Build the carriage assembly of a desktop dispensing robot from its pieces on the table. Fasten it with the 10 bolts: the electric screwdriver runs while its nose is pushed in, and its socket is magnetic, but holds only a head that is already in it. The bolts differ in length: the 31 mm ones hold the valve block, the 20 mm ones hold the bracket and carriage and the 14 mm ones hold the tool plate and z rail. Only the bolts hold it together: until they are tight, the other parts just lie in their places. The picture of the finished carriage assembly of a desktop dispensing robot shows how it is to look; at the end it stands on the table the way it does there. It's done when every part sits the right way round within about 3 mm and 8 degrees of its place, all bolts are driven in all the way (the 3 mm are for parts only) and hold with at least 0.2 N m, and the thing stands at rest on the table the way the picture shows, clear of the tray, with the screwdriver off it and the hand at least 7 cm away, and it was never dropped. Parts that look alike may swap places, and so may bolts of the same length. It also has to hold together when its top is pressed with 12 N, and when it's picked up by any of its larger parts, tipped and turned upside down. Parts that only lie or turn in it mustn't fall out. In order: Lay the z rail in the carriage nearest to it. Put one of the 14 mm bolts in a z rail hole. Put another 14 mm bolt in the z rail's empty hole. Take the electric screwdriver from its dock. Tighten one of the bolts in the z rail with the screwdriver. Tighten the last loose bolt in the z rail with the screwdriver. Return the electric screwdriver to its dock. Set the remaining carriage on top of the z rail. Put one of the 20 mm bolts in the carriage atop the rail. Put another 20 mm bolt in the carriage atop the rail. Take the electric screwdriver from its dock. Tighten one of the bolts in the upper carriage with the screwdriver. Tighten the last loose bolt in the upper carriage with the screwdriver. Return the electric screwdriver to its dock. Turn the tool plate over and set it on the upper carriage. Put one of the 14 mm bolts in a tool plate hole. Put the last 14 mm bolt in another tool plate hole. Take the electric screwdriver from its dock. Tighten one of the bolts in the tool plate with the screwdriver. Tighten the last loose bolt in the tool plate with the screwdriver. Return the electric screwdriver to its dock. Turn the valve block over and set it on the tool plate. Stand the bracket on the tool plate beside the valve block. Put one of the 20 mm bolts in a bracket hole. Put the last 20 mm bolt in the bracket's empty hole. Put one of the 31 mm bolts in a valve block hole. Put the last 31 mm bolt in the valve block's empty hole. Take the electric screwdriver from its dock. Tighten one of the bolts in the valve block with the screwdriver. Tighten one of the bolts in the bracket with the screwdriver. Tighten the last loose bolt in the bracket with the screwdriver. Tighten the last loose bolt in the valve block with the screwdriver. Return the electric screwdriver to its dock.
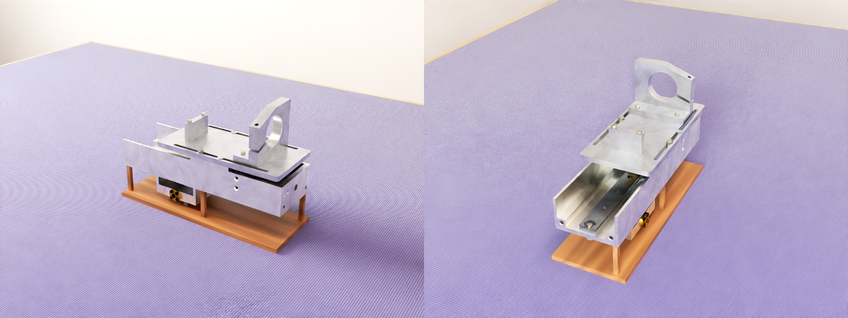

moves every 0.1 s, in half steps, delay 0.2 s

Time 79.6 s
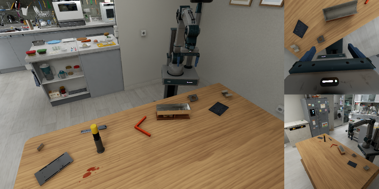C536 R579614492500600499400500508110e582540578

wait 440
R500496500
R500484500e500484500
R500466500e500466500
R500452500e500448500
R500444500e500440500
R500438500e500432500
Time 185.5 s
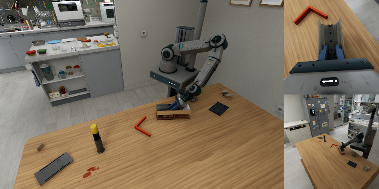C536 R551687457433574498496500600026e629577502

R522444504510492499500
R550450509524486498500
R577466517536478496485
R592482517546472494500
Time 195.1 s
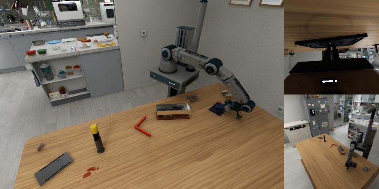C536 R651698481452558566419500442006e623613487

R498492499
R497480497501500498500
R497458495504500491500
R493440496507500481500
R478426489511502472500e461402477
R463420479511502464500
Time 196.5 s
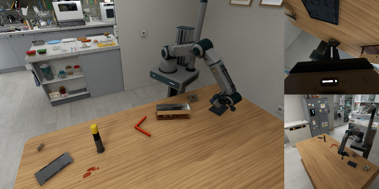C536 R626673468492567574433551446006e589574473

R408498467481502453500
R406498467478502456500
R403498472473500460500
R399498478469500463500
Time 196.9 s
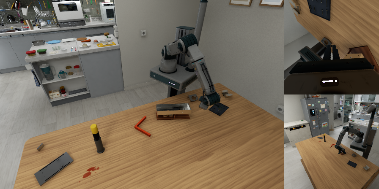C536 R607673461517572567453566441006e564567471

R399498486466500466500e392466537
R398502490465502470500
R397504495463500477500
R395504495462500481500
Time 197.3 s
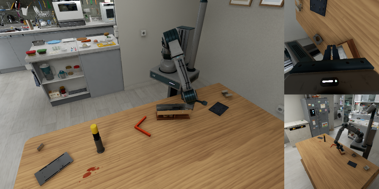C536 R587673456538577551470562427006e541560476

R394502500461498486500
R395500503462498491500
R393498504462498496500
R391500504465498499500
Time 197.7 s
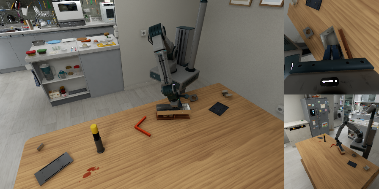C536 R565674455549582529478544413006e521555487

R389504503468498504500
R387508504471498508500
R399518502477498508500
R418530503481498507500
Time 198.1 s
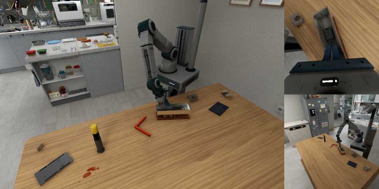C536 R543674456549587508480521404006e506552501

R451536501489498505500
R482536501
R498524501
hold
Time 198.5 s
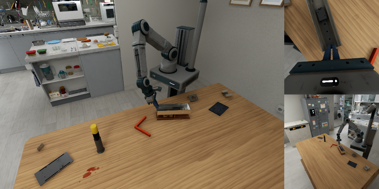C536 R526680457545589497480507402006e497554508

R500502500
hold
R500500500
hold
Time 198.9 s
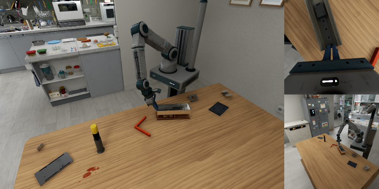C536 R526683457545589497481507402006e496556506

hold
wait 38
R500502500
R501506502
R501510502
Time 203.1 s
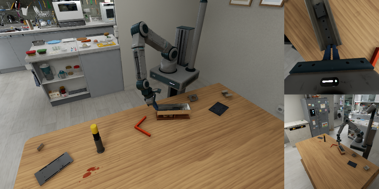C536 R526683457545589497480507402006e496556506

R501512504
R501510504
R502508501
R502506499
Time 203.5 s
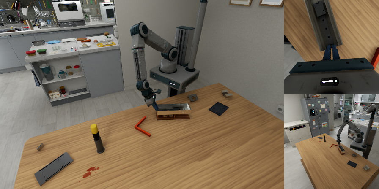C536 R526685457545589497480507402006e496558506

R502504499
hold
R501500502
R499500502
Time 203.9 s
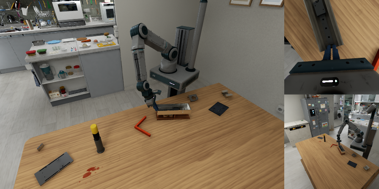C536 R526686457545589497480507402006e495558505

hold
R498502501
R498502499
hold
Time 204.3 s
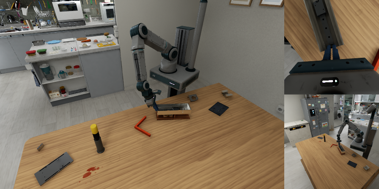C536 R526686458545589497480506402006e495559505

R499500498
R501500498498500501500
R502502499
hold
R501500502
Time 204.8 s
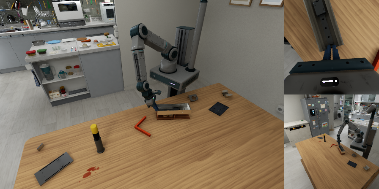C536 R526686457545589497481506402006e495559505

R499500502
hold
hold
R500500500
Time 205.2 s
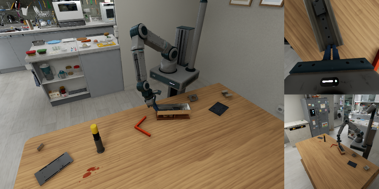C536 R526687458545589496481506402006e495559505

hold
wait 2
Re463522524
hold
hold
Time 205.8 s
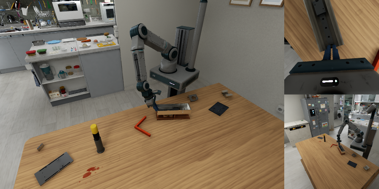C536 R526687458545589497481506402006e495559505

hold
hold
hold
hold
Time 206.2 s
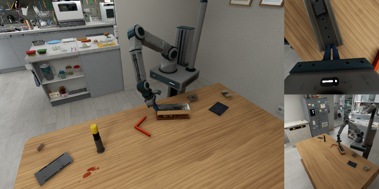C536 R526687458545589497480506402006e490562509

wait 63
R500502500
R500504500500500500515
R500504500500500500505
hold
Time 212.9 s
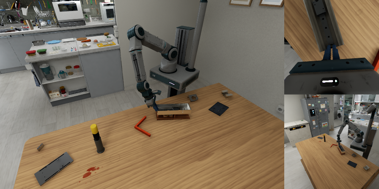C536 R526687458545589497481506402007e490562508

hold
R501498498
R499488496
R499476496
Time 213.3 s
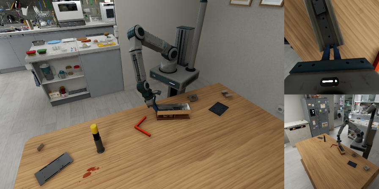C536 R526687458545589497481506402011e490562508

R499458498
R502444499
R502432499
R498428501
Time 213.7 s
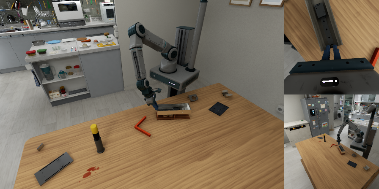C536 R526681457545589497481506402011e491559510

R496432499
R496442499
R500458500
R502472501
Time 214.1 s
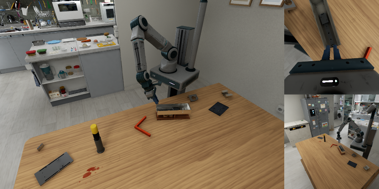C536 R526667457545589496480506402011e495549517

hold
hold
hold
hold
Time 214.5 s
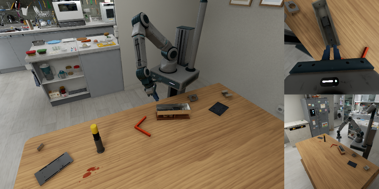C536 R526662457545589496481506402011e497546519

hold
B500500501
R504500499500498500500 B501500509
R517500493500496500500 B502500523
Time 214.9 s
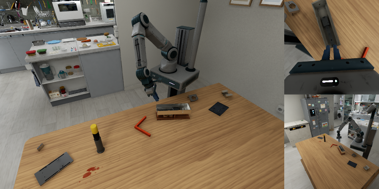C536 R526662457545589497481506402011e497546519

R534500487500492500500 B504500540
R550500485500488500500 B505500554
R555498487500486500500 B506500565
R549498491500486500500 B507500573
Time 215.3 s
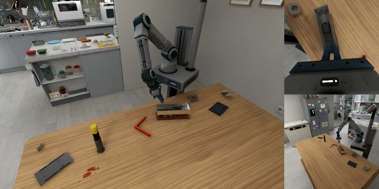C536 R538662452545589502492506401011e500546513

R540500495500490500500 B508501577
R527500499500494500500 B508501578
R513500503500496500500 B508501576
R501500502 B507500570
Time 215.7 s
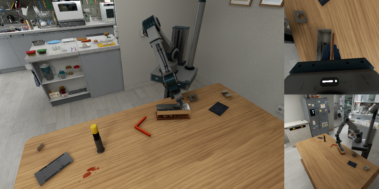C536 R569662446543589514520506402011e514547494

R489500499500502500500 B506500560
R474500495500508500500 B504500547
R461498494500510500500 B503500533
R452500490500512500500 B502500518
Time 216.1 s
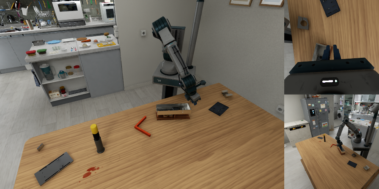C536 R590662447539589522538506408011e528547483

R447500487500514500500
R449500489500514500500
R463498493500510500500
R479500497
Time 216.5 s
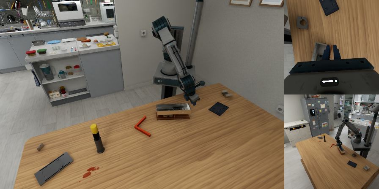C536 R585662445540589521535506406011e528546482

hold
hold
hold
hold
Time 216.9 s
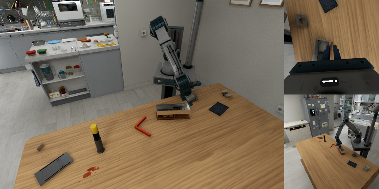C536 R581662445541589519531506405011e525546484

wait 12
R500496500
R502484501
R512476505503504505500
R535480513509508512500
R560494521515512519500
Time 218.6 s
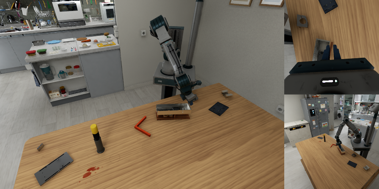C536 R581660445540589520531507405011e526545485

R581512526522518527500
R588524528526522534500
R585530531527524538500
R576532529524526541500
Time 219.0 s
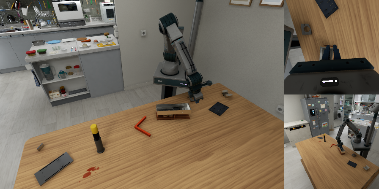C536 R594660449529592527519522404011e539542482

R572534528522526544500
R574536528521526546500
R576538527517526549500
R576538529516526552500
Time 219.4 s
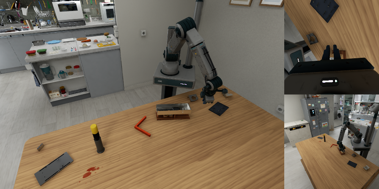C536 R610667455508591540493541409011e562547474

R574536530512526553500
R574536528510526551500
R575534525508524552500
R575538525506522552500
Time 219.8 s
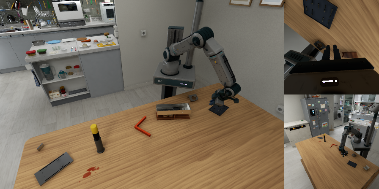C536 R626674461484585551461542418011e587559470

R573540526503518551500
R574540528501516549500
R576540527499516550500
R575544525498514546500
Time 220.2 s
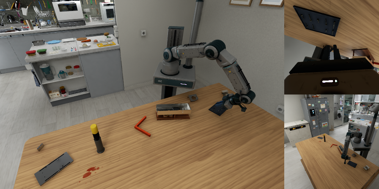C536 R642681466463573558437526427011e610577471

R564548522495510536500
R546544519497506526500
R523536510498504515500
R509528504500502508500
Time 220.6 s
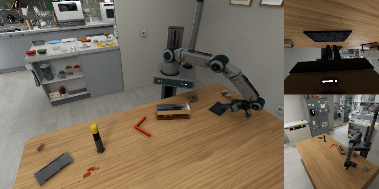C536 R655689470449561561427506432011e627603477

hold
hold
hold
hold
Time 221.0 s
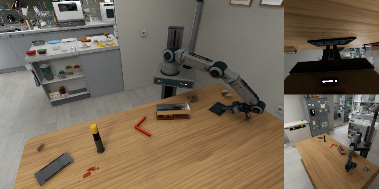C536 R658695472445557561425500434011e630616480

hold
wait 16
R498504501
R496510499
R494512500
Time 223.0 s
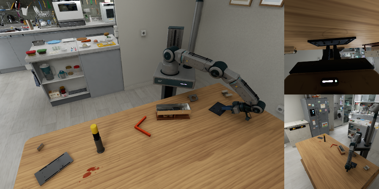C536 R658695472446558561425500434011e630616480

R496510501
R497508503
R499506504
R499504502
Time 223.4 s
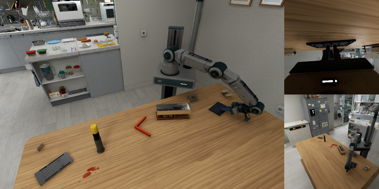C536 R657697472446558561425500434011e630617480

R499504502
R498504501
hold
hold
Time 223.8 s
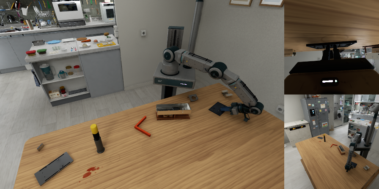C536 R657698472446558561425500434011e630617480

R500502500
hold
hold
hold
hold
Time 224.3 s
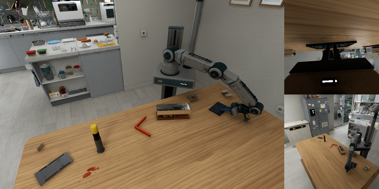C536 R657698472446558561425500434011e630618480

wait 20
R498502501500500500489
hold
hold
hold
R500496500498500501500
R499484498496502501500
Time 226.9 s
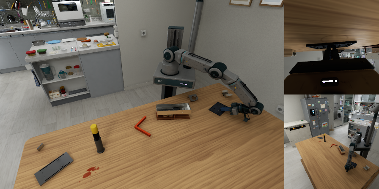C536 R657698472446557561425500434006e630618480

R498466499493504504500
R491448498484510509500
R483434498475516515500
R468422496464522520500
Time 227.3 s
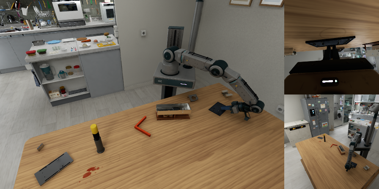C536 R657694472446559560424496435006e630613480

R452422492459526524500
R439434489455530525500
R430452488453534525500
R427466489453534525500
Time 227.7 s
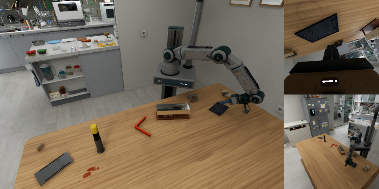C536 R650679471446565553417470453006e628589482

R423474490452536523500
R422482488452538521500
R422488486451538519500
R422496486451540519500
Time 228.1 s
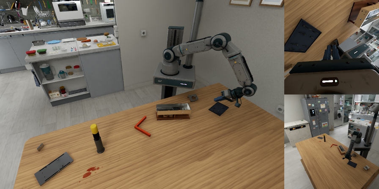C536 R634673469447572544417445489006e624570487

R422500488451540517500
R421500490452542515500
R421500492452542513500
R425500489451544511500
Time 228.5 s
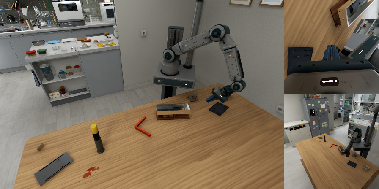C536 R619673466448579533428439532006e621559494

R426500487453544511500
R420502486455546508500
R416502487456546506500
R412502490455544504500
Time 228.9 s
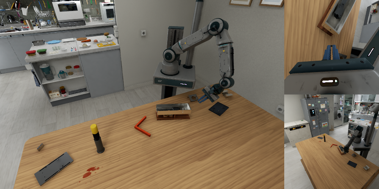C536 R603673464450584522449451571006e620552500

R412502489457542503500
R411508485459542501500
R415514484465540499500
R426522487471534500500
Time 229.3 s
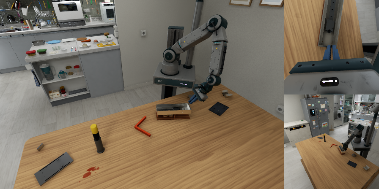C536 R585674461453588511477476594006e618548503

R446530492479524499500
R474536495487512499500
R491530498
R500516500
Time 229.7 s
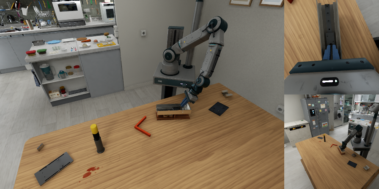C536 R571679458455589504498495600006e617550499

hold
hold
hold
hold
hold
